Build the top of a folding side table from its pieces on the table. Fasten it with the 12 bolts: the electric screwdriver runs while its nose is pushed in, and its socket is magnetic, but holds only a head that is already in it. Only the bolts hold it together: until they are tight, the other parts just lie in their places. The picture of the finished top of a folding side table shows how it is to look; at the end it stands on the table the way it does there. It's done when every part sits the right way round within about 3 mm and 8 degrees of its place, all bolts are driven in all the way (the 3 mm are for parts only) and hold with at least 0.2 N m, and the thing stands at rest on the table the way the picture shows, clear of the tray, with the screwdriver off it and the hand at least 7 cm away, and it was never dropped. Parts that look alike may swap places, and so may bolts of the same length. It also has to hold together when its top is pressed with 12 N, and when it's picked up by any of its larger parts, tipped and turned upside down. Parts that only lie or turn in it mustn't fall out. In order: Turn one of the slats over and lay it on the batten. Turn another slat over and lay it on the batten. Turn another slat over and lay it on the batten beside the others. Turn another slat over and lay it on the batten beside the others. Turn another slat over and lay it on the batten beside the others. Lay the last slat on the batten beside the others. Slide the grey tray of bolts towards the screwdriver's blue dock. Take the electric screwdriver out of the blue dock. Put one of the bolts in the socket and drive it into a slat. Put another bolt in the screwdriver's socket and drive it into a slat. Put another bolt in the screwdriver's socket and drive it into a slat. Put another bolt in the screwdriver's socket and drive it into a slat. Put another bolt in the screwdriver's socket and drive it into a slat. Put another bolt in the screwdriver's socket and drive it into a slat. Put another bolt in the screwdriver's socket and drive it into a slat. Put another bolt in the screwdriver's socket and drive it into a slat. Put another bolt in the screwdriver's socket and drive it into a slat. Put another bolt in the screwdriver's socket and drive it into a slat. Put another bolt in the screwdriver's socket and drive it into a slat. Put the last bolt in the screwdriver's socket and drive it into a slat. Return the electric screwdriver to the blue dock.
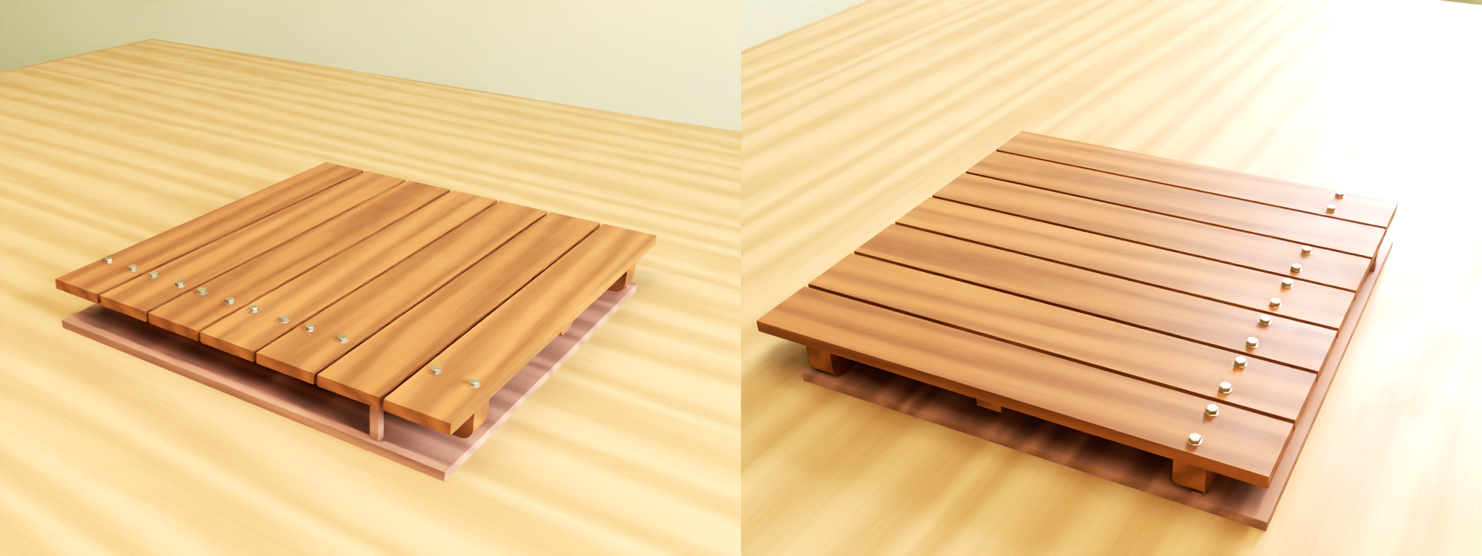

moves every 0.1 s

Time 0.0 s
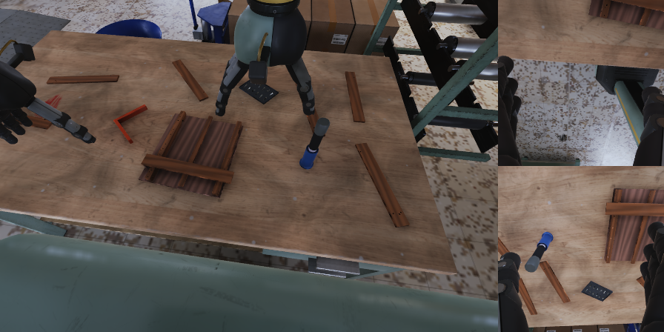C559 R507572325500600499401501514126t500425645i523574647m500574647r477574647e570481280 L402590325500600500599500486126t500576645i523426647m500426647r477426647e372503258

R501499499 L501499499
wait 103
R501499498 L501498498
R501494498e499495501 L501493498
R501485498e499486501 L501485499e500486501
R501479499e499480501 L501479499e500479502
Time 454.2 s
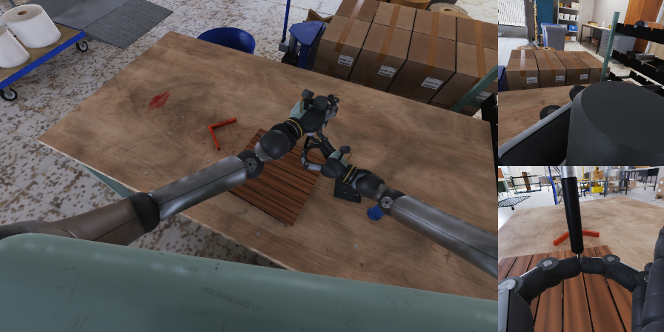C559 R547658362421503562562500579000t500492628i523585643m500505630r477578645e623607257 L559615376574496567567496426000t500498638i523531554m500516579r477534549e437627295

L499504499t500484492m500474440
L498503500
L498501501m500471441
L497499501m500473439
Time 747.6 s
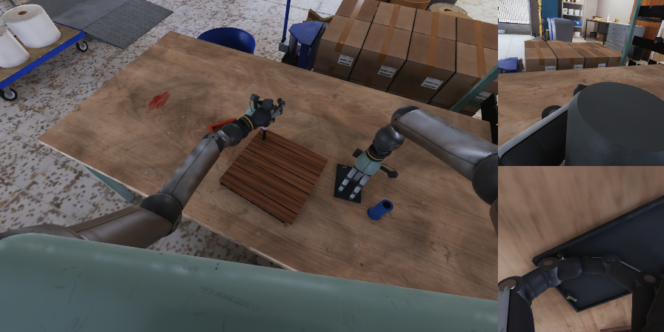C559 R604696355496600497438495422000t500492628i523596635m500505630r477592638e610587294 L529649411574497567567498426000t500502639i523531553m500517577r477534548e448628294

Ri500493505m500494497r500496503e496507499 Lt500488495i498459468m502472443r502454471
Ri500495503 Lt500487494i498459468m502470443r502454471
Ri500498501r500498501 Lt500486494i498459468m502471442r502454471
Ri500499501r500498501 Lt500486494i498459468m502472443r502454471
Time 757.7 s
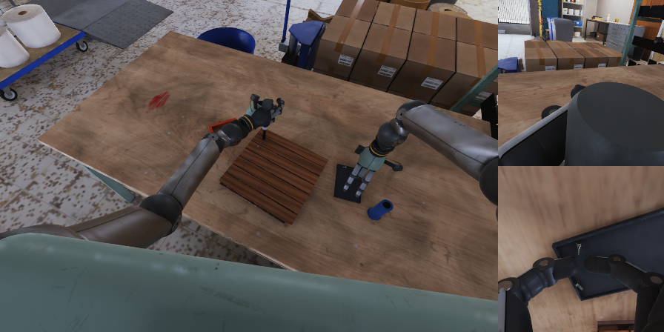C559 R607692358499600500447500415005t500488629i523602629m500510631r477603629e612586293 L529649411574497567567498426000t500499638i523531553m500517577r477534548e448628294

R501504499500504500500 Lt500484493i498459468m502474441r502454471
R501505499500504499500 Lt500486494i498459468m502472443r502454471
R500505499 Lt500487494i498459468m502473443r502454471
R500504499500501500500 Lt500494498i498459468m502474441r502454471
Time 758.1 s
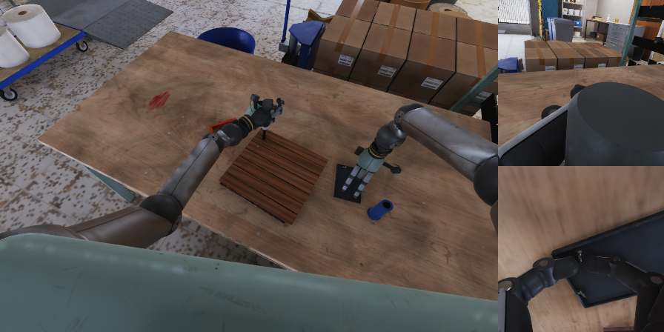C559 R607694358500600500444500417005t500488629i523602629m500510631r477603629e611587293 L529649411574497567567498426000t500499638i523531553m500517577r477534548e448628294

R499503499 Lt500496498i498459468m502474441r502454471
R498503499 Li498459468m502472443r502454471
Li498459468m502472440r502454471
R499501499 Lt500492497i498459468m502471443r502454471
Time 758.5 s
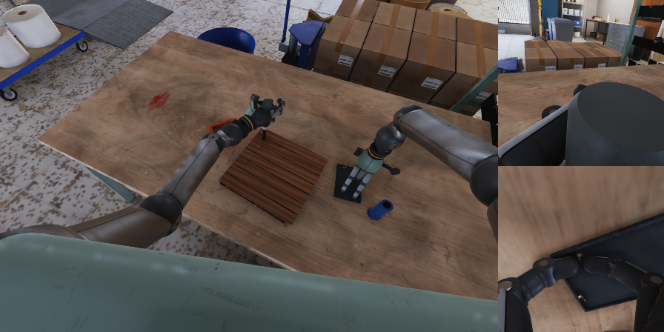C559 R607696358500600500443500418005t500488629i523602629m500510631r477603629e610588293 L529649411574497567567498426000t500502639i523531553m500517577r477534548e448628294

Lt500491497i498459468m502472443r502454471
R499501499 Lt500490496i498459468m502472443r502454471
R499501499 Lt500489496i498459468m502472440r502454471
R499499499 Lt500488495i498459468m502472440r502454471
Lt500487495i498459468m502473441r502454471
Lt500486494i498459468m502470442r502454471
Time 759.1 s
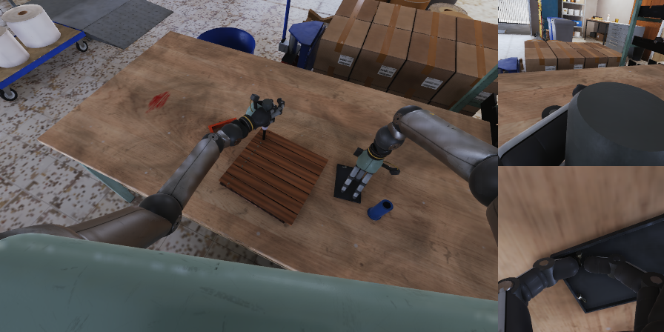C559 R607696358500600500443500418005t500488629i523602629m500510631r477603629e610588294 L529649411574497567567498426000t500501639i523531553m500517577r477534548e448628294

Li498459468m502471442r502454471
Lt500485493i498459468m502472440r502454471
Li498459468m502472443r502454471
Lt500484492i498459468m502474441r502454471
Lt500484492i498459468m502472443r502454471
Lt500483492i498459468m502473443r502454471
R499501499 Lt500483492i498459468m502474441r502454471
Lt500493497i498459468m502474441r502454471
R499501499 Lt500496498i498459468m502474441r502454471
Rt500503501m500496500 Lt500497499i498459468m502474441r502454471
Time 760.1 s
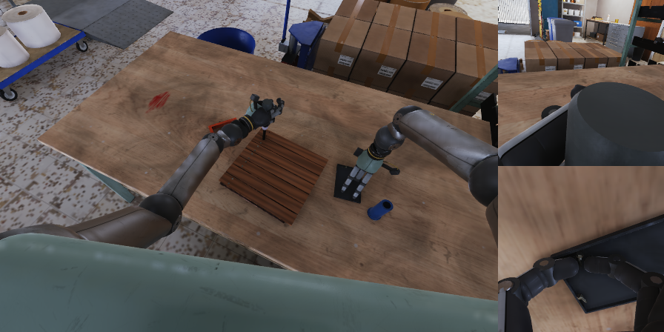C559 R607696359500600500443500418004t500488628i523602629m500510631r477603629e610588294 L529649411574497567567498426000t500500638i523531553m500517577r477534548e449628294

Rt500504501m500495500 Lt500493498i498459468m502472443r502454471
Rm500495500 Lt500491497i498459468m502472440r502454471
Rt500502500m500498500 Lt500489496i498459468m502473441r502454471
Rt500501499i500499500m500497498r500498501 Lt500488495i498459468m502474441r502454471
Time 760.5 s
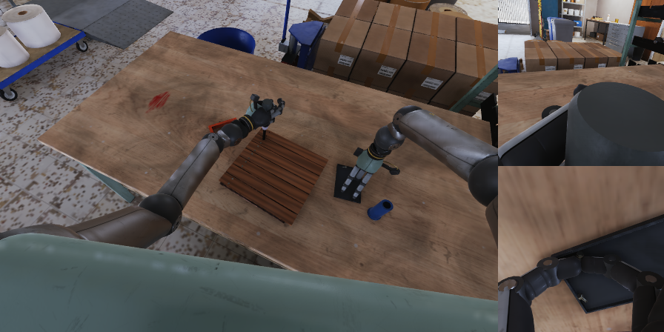C559 R607696359500600501443500418000t500491629i523602629m500507631r477603629e610588294 L529649411574497567567498425000t500502639i523531553m500517577r477534548e449628294

Rt500502498i500496503m500495497r500494505 Lt500487495i498459468m502471442r502454471
Ri500494505r500494505 Lt500487494i498459468m502472440r502454471
Rt500503498i500494505m500494497r500494505 Lt500486494i498459468m502473441r502454471
Ri500494505r500494505 Lt500486493i498459468m502472443r502454471
